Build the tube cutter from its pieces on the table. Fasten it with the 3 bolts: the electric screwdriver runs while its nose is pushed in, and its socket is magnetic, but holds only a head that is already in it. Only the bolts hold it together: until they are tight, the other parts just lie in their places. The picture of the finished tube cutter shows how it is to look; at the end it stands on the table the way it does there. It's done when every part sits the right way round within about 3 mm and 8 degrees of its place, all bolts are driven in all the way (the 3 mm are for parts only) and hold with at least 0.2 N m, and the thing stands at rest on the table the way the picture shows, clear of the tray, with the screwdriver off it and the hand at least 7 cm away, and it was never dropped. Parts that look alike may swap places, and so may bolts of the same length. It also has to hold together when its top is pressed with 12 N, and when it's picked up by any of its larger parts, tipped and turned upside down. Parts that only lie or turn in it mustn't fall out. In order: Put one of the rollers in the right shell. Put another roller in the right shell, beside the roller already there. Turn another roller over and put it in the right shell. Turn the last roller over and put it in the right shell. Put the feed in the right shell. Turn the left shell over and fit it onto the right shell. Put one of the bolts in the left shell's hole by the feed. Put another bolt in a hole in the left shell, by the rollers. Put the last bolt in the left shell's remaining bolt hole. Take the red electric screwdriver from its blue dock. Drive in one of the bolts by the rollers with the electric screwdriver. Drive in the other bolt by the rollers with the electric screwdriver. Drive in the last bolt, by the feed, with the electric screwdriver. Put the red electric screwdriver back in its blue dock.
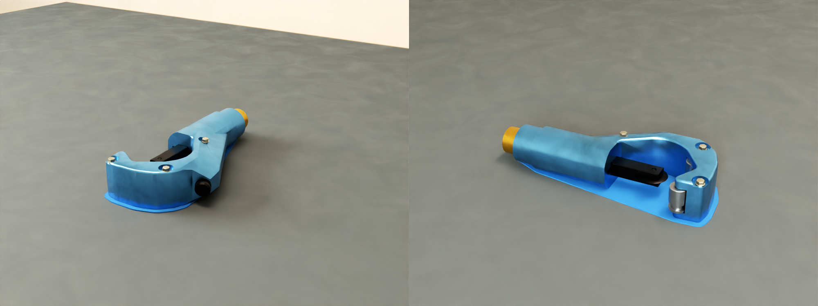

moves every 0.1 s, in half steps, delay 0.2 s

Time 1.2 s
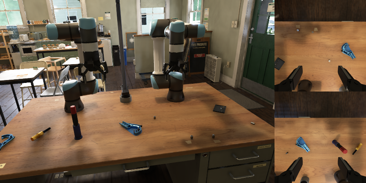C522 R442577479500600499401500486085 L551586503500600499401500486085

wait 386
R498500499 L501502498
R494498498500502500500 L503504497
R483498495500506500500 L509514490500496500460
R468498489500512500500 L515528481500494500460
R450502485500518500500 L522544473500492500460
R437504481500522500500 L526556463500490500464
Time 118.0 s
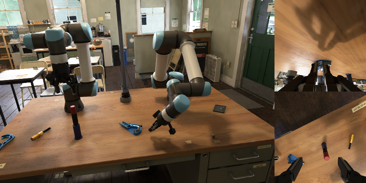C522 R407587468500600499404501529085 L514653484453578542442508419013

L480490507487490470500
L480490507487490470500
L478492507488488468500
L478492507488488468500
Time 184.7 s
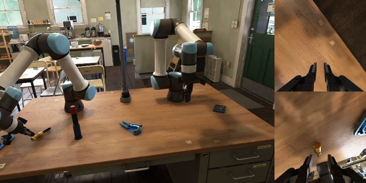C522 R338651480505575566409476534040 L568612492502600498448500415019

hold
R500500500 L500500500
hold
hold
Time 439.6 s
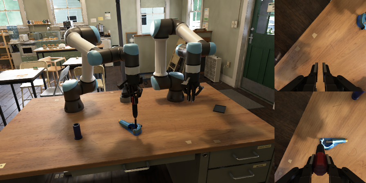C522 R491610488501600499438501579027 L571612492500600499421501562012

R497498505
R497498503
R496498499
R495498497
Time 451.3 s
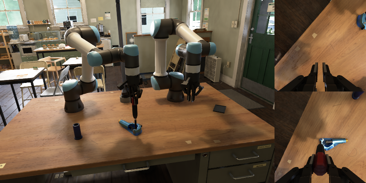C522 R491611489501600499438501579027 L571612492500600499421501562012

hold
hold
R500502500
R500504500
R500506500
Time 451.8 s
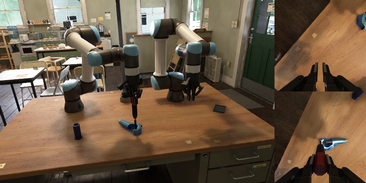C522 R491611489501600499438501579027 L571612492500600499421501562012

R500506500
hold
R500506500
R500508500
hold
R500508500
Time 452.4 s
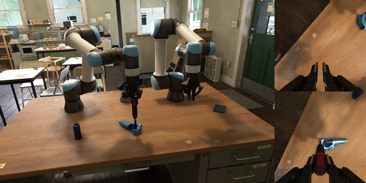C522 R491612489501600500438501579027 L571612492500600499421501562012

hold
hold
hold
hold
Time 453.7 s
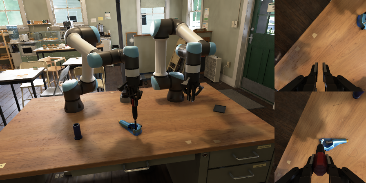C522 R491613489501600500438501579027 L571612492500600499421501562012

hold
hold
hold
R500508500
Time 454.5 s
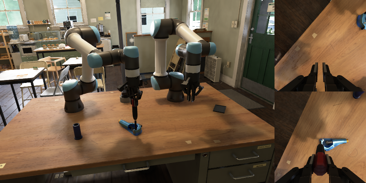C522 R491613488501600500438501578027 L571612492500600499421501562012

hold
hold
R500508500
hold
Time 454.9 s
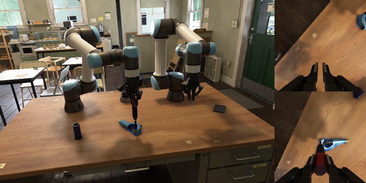C522 R491613489501600499438501578027 L571612492500600499421501562012

hold
hold
R500508500
hold
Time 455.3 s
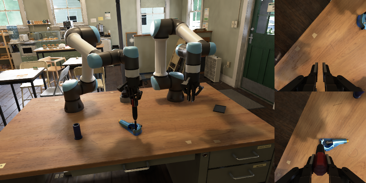C522 R491613489501600499438501578027 L571612492500600499421501562012

R500508500
hold
hold
R500508500
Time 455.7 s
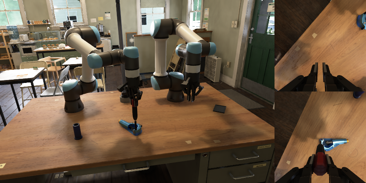C522 R491613489501600500438501578027 L571612492500600499421501562012

hold
hold
hold
R498508499
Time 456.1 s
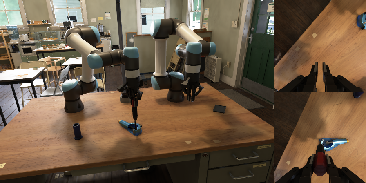C522 R491614489501600500438501578027 L571612492500600499421501562012

hold
hold
hold
R500508500
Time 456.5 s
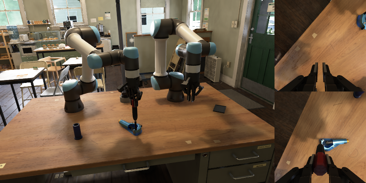C522 R491614488501600500438501578027 L571612492500600499421501562012

hold
hold
hold
R499508502
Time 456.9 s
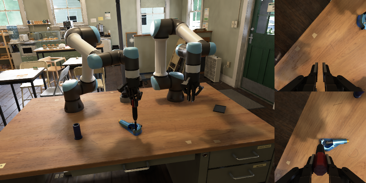C522 R491614488501600500438501578027 L571612492500600499421501562012

hold
hold
hold
R500508500
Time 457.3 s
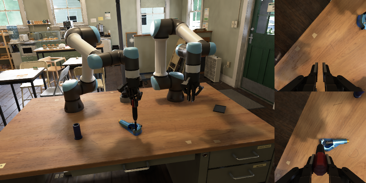C522 R491614489501600499438501578027 L571612492500600499421501562012

hold
hold
hold
R498508499
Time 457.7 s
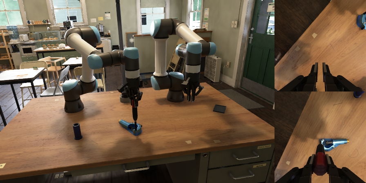C522 R491614489501600499438501578027 L571612492500600499421501562012

hold
hold
hold
hold
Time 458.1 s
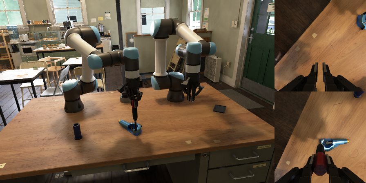C522 R491614489501600500438501578027 L571612492500600499421501562012

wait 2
R500506500
R500504500
R500498500
R499490502
R499484502
R499476502
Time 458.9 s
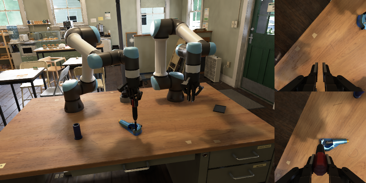C522 R491614489501600500438501578027 L571612492500600499421501562012

R504474507
R512482518
R521490530
R526496542
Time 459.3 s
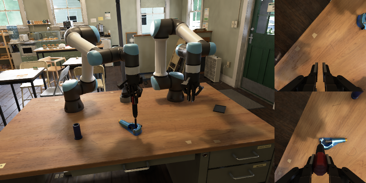C522 R492609490501600499438501579027 L571612492500600499421501562012

R525500540
R520504528
R509504515
R503504505
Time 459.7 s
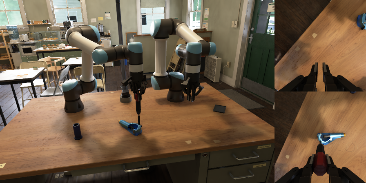C522 R497609498500600499438501579027 L571612492500600499421501562012

hold
R500500500
hold
hold
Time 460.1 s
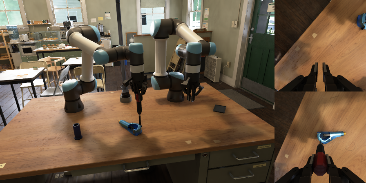C522 R497610499501600499438501579027 L571612492500600499421501562012

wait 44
R500500500
hold
hold
hold
R501498498
hold
R502500499
R504500499
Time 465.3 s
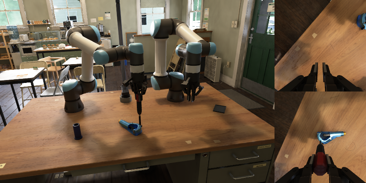C522 R498610499501600499438501579027 L571612492500600499421501562012

R503498503
R500498506
R497500505
R496500501
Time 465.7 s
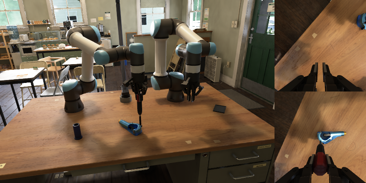C522 R498611499501600500438501579027 L571612492500600499421501562012

R494498498
R495498497
R497498495
R501498496
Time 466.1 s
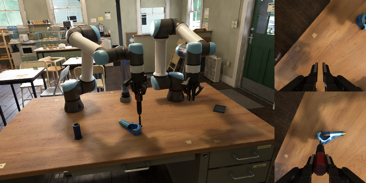C522 R497611500501600499438501579027 L571612492500600499421501562012

R503498497
R505500497
R506500500
R505500503
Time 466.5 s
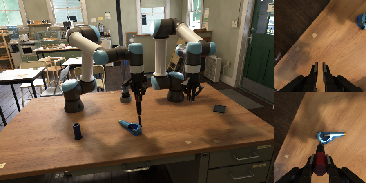C522 R497611499501600499438501579027 L571612492500600499421501562012

R501498504
R497498503
hold
R498500499
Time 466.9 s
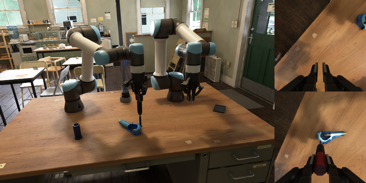C522 R498611499501600499438501579027 L571612492500600499421501562012

hold
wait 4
R500502500
R500506500
R500506500
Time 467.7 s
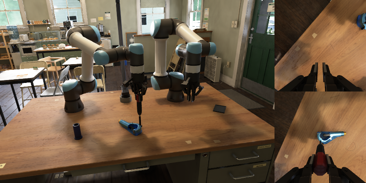C522 R498611499501600499438501579027 L571612492500600499421501562012

R500506500
hold
R500508500
hold
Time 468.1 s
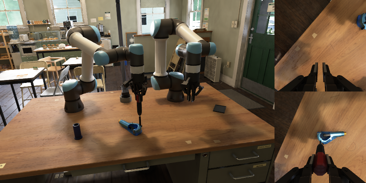C522 R498612499501600499438501579027 L571612492500600499421501562012

hold
R500506500
R500506500
R500508500
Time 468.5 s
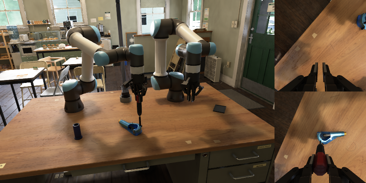C522 R498612499500600499438501579027 L571612492500600499421501562012

hold
hold
hold
hold
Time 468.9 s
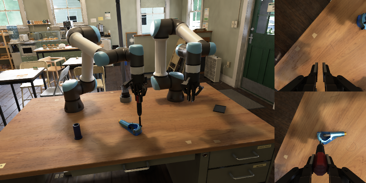C522 R498612499500600499438501579027 L571612492500600499421501562012

hold
R500506500
R500508500
hold
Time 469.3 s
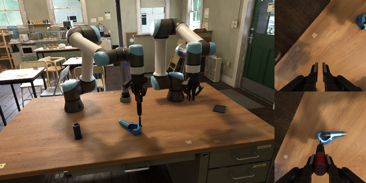C522 R498613499501600500438501579027 L571612492500600499421501562012

hold
hold
R500508500
hold
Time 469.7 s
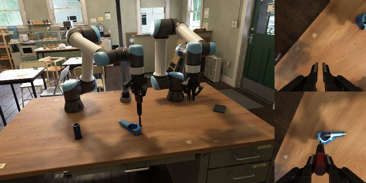C522 R498613499501600499438501578027 L571612492500600499421501562012

hold
R500508500
hold
hold
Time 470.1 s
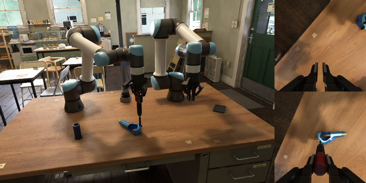C522 R498613499501600499438501578027 L571612492500600499421501562012

hold
R500508500
hold
hold
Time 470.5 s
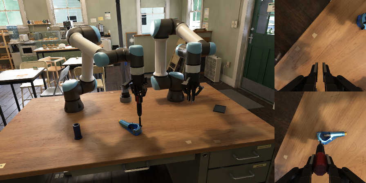C522 R498613499501600499438501578027 L571612492500600499421501562012

R500508500
hold
hold
R500508500
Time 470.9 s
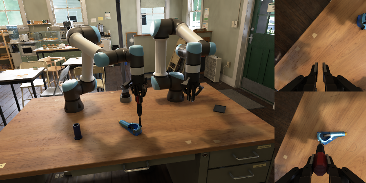C522 R498613499501600500438501578027 L571612492500600499421501562012

hold
hold
R500508500
hold
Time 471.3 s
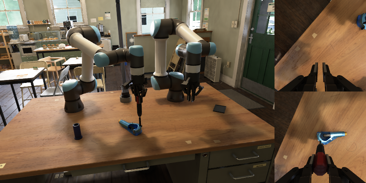C522 R498614499501600500438501578027 L571612492500600499421501562012

hold
R500508500
hold
hold
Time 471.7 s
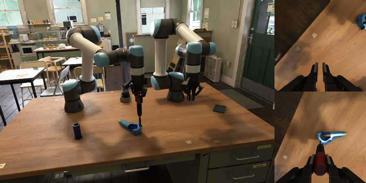C522 R498614499501600500438501578027 L571612492500600499421501562012

R500508500
hold
hold
R500508500
